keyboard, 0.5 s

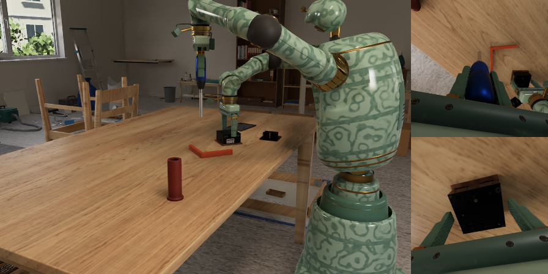R 100 377 1569, -1 100 0, -32 0 95, 98. L -16 106 1288, -1 100 -1, -8 1 100, 34. Base. Camera 427, 0 25 97, 100 0 0

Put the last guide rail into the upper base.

R> r46 L> x34
